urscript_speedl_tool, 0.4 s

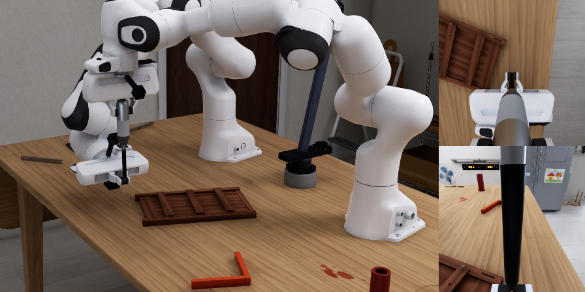R -247 664 1748, 55 17 -81, -83 0 -56, 2. L -242 469 1738, 1 100 -1, -83 1 -56, 32. Camera 774, 0 31 95, 100 -2 0

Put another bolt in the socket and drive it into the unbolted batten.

speedl(in_tool([0.000, 0.001, 0.001, 0.00, 0.00, 0.00]), a=5) # right
rq_move(211) # right
speedl(in_tool([0.000, 0.000, 0.000, 0.00, 0.00, 0.00]), a=5) # left
rq_move(254) # left
